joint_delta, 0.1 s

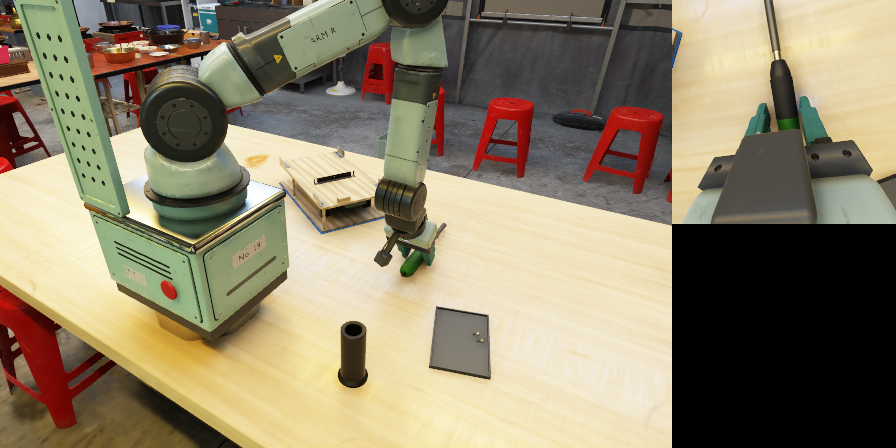R joints 43 59 -5 126 -44 -39 -2, 343 -280 18, 52 0 -85, 0 -100 0, 44. Camera -430 -567 579, 72 46 -51, 54 -84 -1

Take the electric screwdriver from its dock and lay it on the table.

R500500500500500501500501
